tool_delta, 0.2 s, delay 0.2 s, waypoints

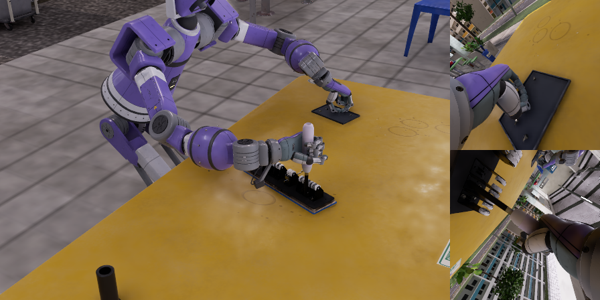R 250 743 1323, 92 3 -39, 39 0 92, 0, tips 35 65 102, 20 40 65, 6 40 65, -10 38 58. L 392 907 1925, 3 100 0, -99 3 -16, 0, tips 18 -41 106, 19 -54 108, 7 -45 63, -10 -43 56. Base. Camera 905, -2 48 88, 100 3 0

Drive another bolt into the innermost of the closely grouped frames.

R504501500500499500500t500501500i500506493m500508495r499506495 L500500502500499500500t501496498i501503498m500500501r500500500 B500500500
